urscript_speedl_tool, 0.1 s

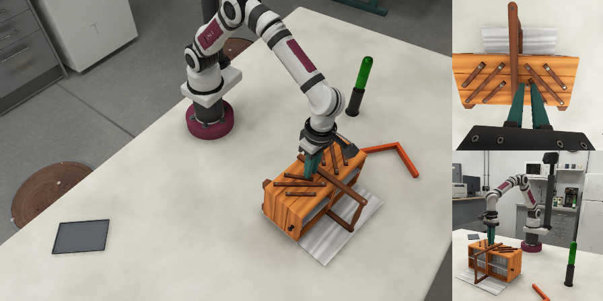R 173 747 525, 0 100 0, -78 0 -63, 12. Camera 921, -5 78 63, 100 6 0

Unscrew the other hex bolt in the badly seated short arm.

speedl(in_tool([0.000, 0.000, 0.000, 0.00, 0.01, 0.09]), a=5)
rq_move(236)
